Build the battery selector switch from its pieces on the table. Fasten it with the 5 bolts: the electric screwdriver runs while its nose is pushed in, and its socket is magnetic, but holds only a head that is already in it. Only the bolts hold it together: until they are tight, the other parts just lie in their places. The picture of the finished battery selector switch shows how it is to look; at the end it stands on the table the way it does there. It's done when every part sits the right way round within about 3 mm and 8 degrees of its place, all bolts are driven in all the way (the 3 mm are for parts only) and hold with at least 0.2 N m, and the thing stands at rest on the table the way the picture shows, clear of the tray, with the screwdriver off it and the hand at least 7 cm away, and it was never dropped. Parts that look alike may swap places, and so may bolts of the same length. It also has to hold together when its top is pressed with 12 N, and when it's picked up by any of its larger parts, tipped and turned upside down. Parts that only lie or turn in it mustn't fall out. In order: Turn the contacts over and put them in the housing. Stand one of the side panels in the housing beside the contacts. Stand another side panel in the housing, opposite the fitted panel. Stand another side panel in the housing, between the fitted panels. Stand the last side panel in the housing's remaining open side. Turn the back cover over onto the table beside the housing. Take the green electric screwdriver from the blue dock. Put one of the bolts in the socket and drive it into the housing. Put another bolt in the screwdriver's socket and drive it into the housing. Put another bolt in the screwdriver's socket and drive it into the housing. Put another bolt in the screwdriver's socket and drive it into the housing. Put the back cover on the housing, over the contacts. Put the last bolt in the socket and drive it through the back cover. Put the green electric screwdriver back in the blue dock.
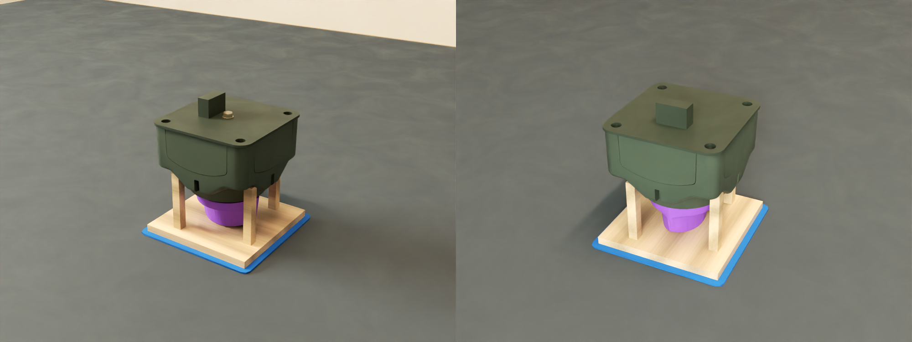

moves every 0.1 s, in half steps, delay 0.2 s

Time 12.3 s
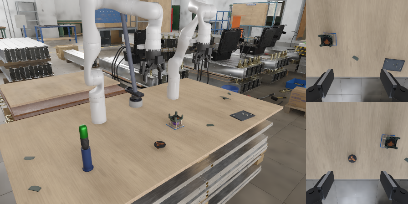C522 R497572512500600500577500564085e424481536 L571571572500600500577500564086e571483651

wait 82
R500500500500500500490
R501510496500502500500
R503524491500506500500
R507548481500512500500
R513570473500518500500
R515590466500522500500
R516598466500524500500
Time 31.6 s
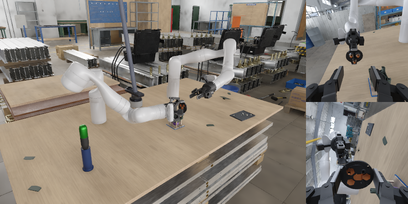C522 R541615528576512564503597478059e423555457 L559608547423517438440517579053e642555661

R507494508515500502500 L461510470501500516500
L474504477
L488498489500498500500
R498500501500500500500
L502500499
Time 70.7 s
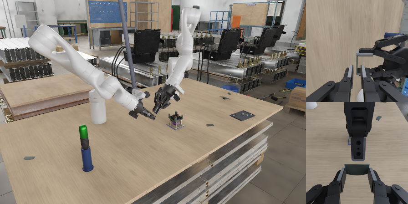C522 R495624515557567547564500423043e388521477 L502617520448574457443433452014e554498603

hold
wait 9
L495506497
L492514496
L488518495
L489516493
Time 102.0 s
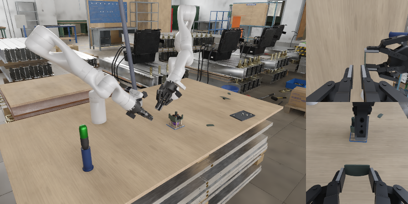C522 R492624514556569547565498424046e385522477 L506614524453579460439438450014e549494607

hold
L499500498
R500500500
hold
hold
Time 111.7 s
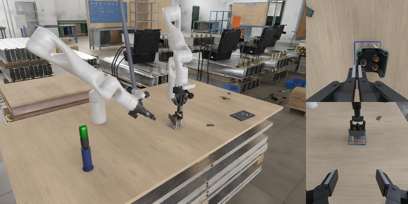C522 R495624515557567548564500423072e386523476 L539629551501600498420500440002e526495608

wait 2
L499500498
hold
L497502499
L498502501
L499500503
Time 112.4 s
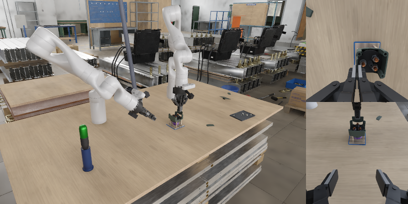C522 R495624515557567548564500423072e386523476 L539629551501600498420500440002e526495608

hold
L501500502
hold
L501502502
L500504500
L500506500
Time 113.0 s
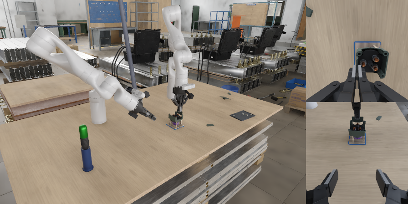C522 R495624515557567548564500423072e386523476 L539630551501600498420500440002e526495608

L500506500
L501506502
L500506500
L500508500
L500510500
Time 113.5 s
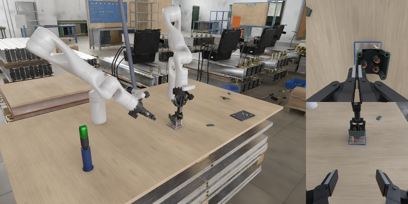C522 R495624515557567548564500423072e386523476 L539631551501600498420500440002e526495607

L500510500
L500508500
L499506498
L499506498
hold
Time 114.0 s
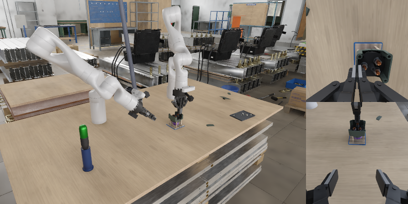C522 R495624515557567548564500423072e386523476 L539633551501600498420500440002e526496606

L500508500
L502510499
hold
L500500500
hold
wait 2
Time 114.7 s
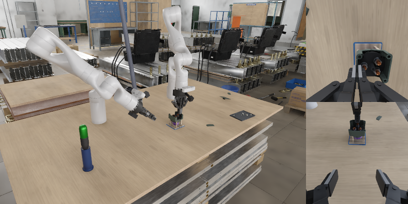C522 R495624515557567548564500423072e386523476 L539633551501600498420499440002e526496605

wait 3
L500500500500500500514
hold
hold
L499500498500500500504
hold
hold
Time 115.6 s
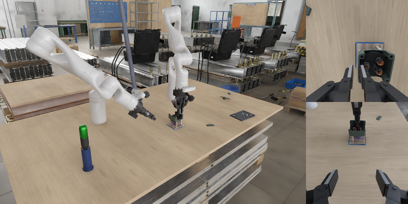C522 R495624515557567548564500423072e386523476 L540633552501600499420500440020e526496606

hold
hold
hold
L500504500
hold
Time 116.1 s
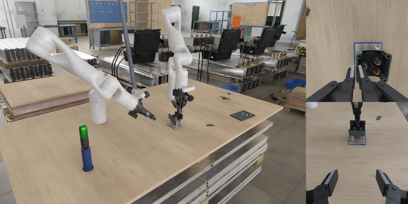C522 R495624515557567548564500423072e386523476 L539633551501600498420500440007e526496606

hold
hold
hold
hold
hold
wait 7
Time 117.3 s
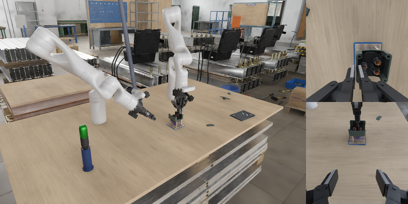C522 R495624515557567548564500423072e386523476 L539633551501600498420500440007e526496605

hold
hold
hold
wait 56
L500494500
L500482500500500500540
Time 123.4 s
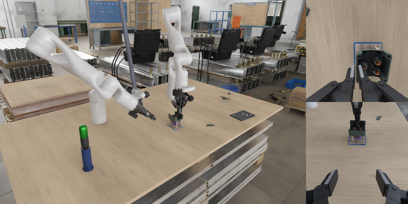C522 R495624515557567548564500423072e386523476 L539633551501600498420500440007e526496605

L510472499498504501540
L527470498500508500540
L547484498502514499540
L563500493500522500531
L576516495501526502500
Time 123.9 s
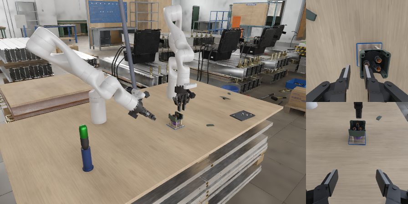C522 R495624515557567548564500423072e386523476 L542628551501600498418500442027e527494608

L582522495501528502500
L586524494502528499500
L586524494502528499500
L586522494501528502500
L590524493501530502500
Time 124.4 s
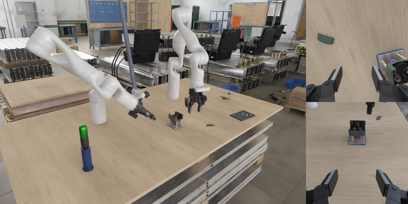C522 R495624515557567547564500423072e386523476 L564632550501600499406501466058e541497603

L584526495500528500500
L576528495500524500500
L553528496498518501500
L529528499500510500500
L508520498
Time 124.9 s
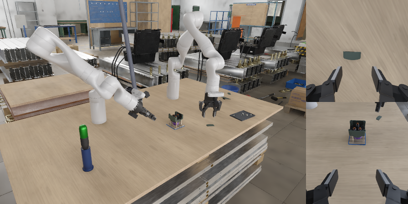C522 R495624515557567547564500423072e386523476 L586639549500600500401500490058e558503598

hold
hold
hold
hold
hold
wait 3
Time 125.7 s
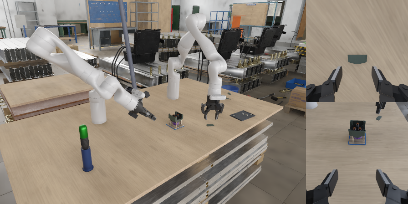C522 R495624515557567548564500423072e386523476 L588642549500600500400500493058e561505596

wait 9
L500504500
L500512500
L498524501
L497536499
L497540499
L500534500
L500522500
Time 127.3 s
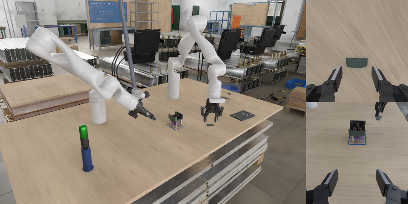C522 R495624515557567548564500423072e386523476 L587648548500600500400500493058e562508593

L500510500
L498504501
hold
L500502500500500500460
L500502500500500500490
L500502500500500500490
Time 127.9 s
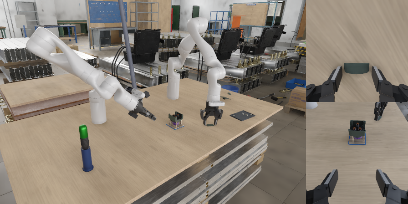C522 R495624515557567548564500423072e386523476 L587652548500600500400500493058e563511591

L500502500500500500460
L499506503500500500490
L499506503500500500490
L499506503500500500490
L499506503500500500490
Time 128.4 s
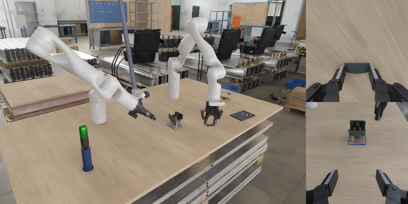C522 R495624515557567548564500423072e386523476 L587651548500600500400500493045e563510591

L499506503500500500490
L499506503500500500490
hold
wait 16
R495496497 L501498502
R489488491500500500460 L501486502
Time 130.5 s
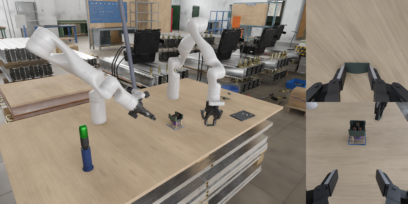C522 R495624515557567548564500423072e386523476 L587651548500600499400500493043e563510591

R492476488503506503460 L498464501499504503500e491480518
R504466492512514511460 L496442499497508505500
R527468506518522517460 L490444503492514509500
R553480521522528523476 L487460506488522514500
R571490532524532524500 L486474509483526518500
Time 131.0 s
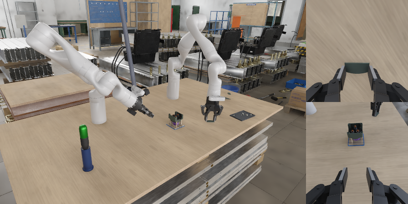C522 R494618513557568547558507419031e385519480 L586643549498600498400498497043e562506595

R576492537526534523500 L485476507481528519500
R577494539526534523500 L483478507481528519500
R580494540525534526500 L481480508480526517500
R580494540525534526500 L483480505478526515500
R578494541524536524500 L483480505478526515500
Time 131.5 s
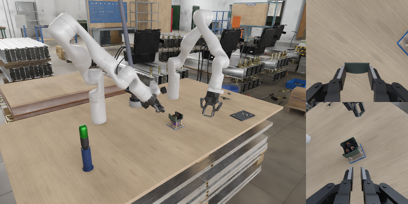C522 R513615523555569547528537411014e407510483 L582636551482597485404485522043e574500609

R573494540524536522500 L485482505478526515500
R575492538524534522500 L485484507475526514500
R571492534522532523500 L485482507473524515500
R570494535521532521500 L483480505473524513500
R567496534519532519500 L481480506473524513500
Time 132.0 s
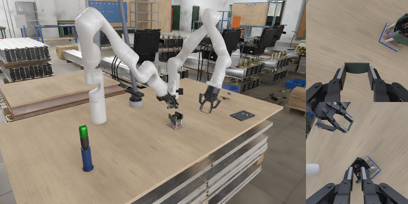C522 R534614533553571545489559420014e431504491 L578631552466589471414483548043e589499622

R566498530519532519500 L480482508470524511500
R566496530519530519500 L483482507468524512500
R563496528519528519500 L483482507468524510500
R561502533515526516500 L485484507471520509500
R561512533512522513500 L487486506475516508500
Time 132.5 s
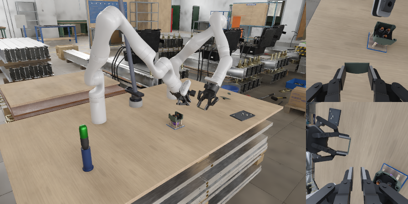C522 R551613542552573544457567440014e450501503 L573626554450576458429492570043e606505637

R549522529509516510500 L493492504485510505500
R531524518
R514518510
R506506505
hold
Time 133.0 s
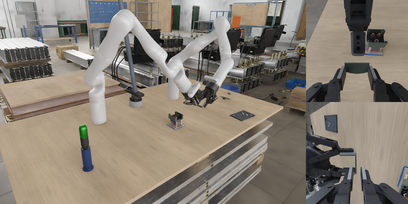C522 R564617549551575543442567453014e464504511 L571623555443567452436500577043e616512646

R499500498
hold
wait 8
R503504503
R510512505
R513516508
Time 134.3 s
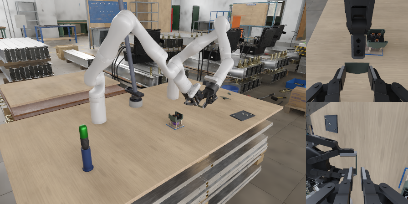C522 R564617549552574542443567452014e465505511 L571623555443567453436500577043e616512646

R514516506
R510512505
hold
hold
R500498500500500500494
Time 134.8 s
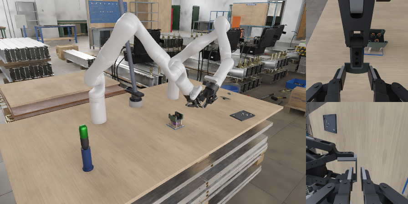C522 R567621551551574543443567452014e468507510 L571623555443567453436500577043e616512646

hold
hold
hold
R500500500500500500494
hold
hold
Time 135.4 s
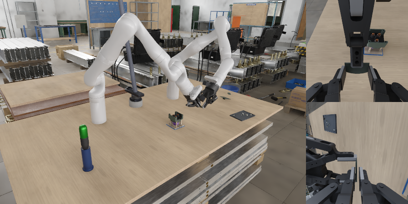C522 R567621551551574543443567452007e468507510 L571623555443567453436500577043e616512646

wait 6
L500498500500500500529
hold
hold
hold
hold
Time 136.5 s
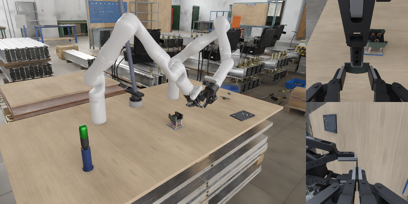C522 R567621551551574543443567452002e468508510 L571623555443567453436500577053e616512646

hold
hold
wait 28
R495492497 L506494505
R487484492 L512486511500500500485
R476478489491492499500 L526476523503498501500
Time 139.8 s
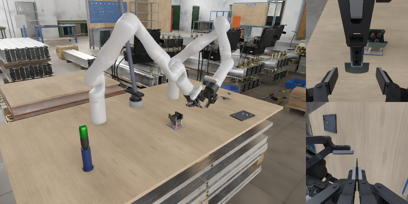C522 R567621551551574543443567452002e468508510 L571623555443567453436500577072e616512646

R464484492479478500500 L537470537504496501500
R461490497468470499500 L551474557511490501500
R463502501465464501500 L553484578520486502500
R463508507465460502500 L555496590526480502500
R462508506466460504500 L556504592527478500500
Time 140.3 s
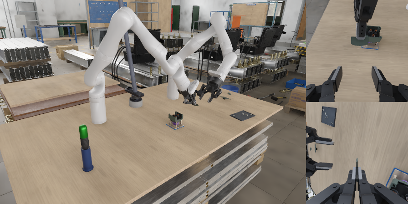C522 R559617549546580538453558434002e464501516 L580617565445570454432495573057e611506654

R462504506466460504500 L554506594527476500500
R462504506468458506500 L554504594529476499500
R462504506469456508500 L554504594529476499500
R461508504471456507500 L558504591527474500500
R462506506473456508500 L560504592527474498500
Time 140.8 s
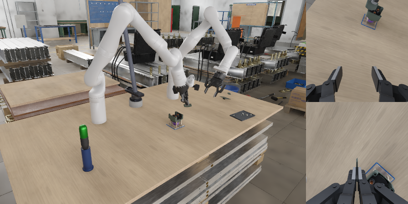C522 R549619550531591527483533407002e463496528 L594617590454580461418479554057e600496662

R462506506474456510500 L560502592526474496500
R463504507474454510500 L558502593524472497500
R463504507476454512500 L558502593524472497500
R465504509479454513500 L556504593524472495500
R467504508479454515500 L556504593524472495500
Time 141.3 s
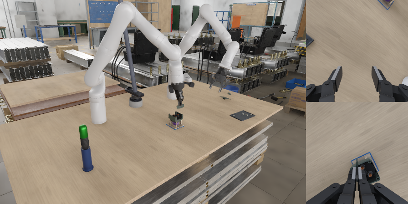C522 R539620552517597515518512402002e464493536 L608618612463587468409472529057e592491666

R467512508482454516500 L556502593522470495500
R466524506486458517500 L559502595521470493500
R478530503491472511500 L561502596520470492500
R490530503495488506500 L561504594520470492500
R498522501 L561502594519470492500
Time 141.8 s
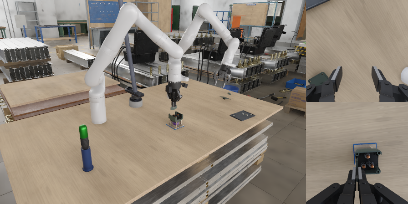C522 R529624553500600501558501418002e468495541 L624618640475594479404474495057e588489669

L559500595519470492500
L557500595518468490500
L556502592515468489500
L555504590515468489500
L558506591515468489500
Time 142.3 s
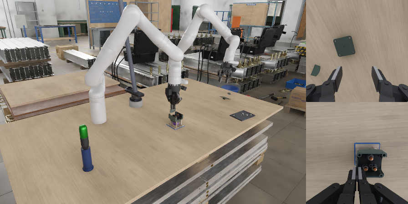C522 R529627553499600500560500420002e471497541 L639619665487599489408484463057e589490671

L553504582513472490500
L545500570510476491500
L535500552508482491500
L528500542506486494500
L518502524505492494500
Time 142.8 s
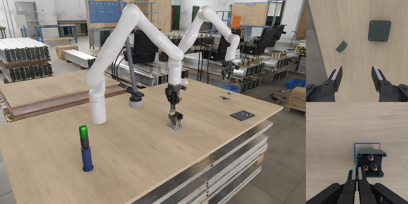C522 R529627553499600500560500420002e471496541 L651619685497600497419495441057e593492674

hold
hold
hold
hold
hold
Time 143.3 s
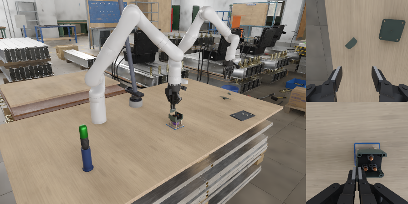C522 R529627553499600500560500420002e471496541 L655620691501600500424500436057e594493675

L500500500
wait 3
R500502500
R499504498
R497506499
R497506499
R500506500
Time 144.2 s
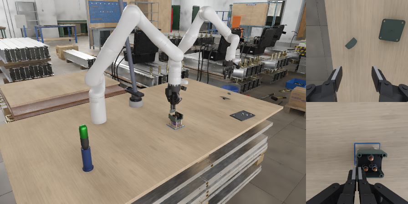C522 R529628553499600500560500420002e471497541 L655620691501600500423501436057e594493675

R500504500
R500502500
R500502500
R500504500
R498504501
hold
R497502499
